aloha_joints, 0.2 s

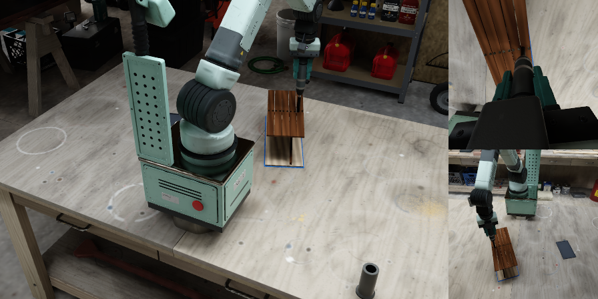R joints 17 32 8 98 -5 51 -29, 488 -128 270, -1 0 -100, 38 -92 -1, 31. Camera -927 -554 1003, 72 37 -58, 45 -89 -1
[0.304, 0.561, 0.144, 1.704, -0.092, 0.890, -0.514, 0.33]

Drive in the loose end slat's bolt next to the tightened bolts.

[0.312, 0.540, 0.149, 1.689, -0.083, 0.927, -0.524, 0.22]
